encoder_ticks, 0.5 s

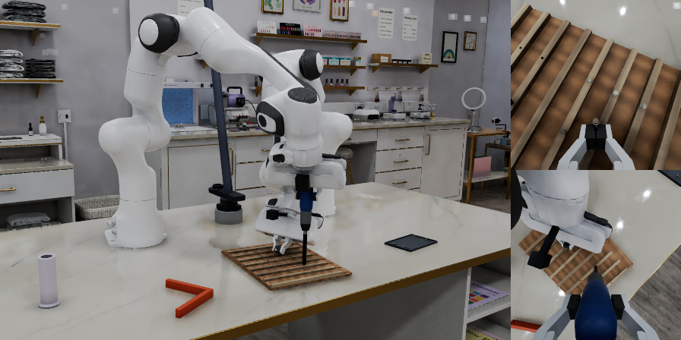R joints 27 13 -2 120 25 55 -122, 540 -83 211, -24 27 -93, 76 65 -1, 34. L joints 70 36 -16 120 125 19 47, 426 -84 32, 20 -56 -81, -94 -33 0, 2. Camera 1574 -923 509, -82 54 -17, 55 84 1
2350,2197,2027,3414,2329,2678,664,34,2842,2455,1866,3418,3475,2267,2583,2

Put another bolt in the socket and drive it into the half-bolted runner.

2350,2202,2028,3418,2330,2666,660,0,2842,2464,1865,3413,3481,2270,2579,3
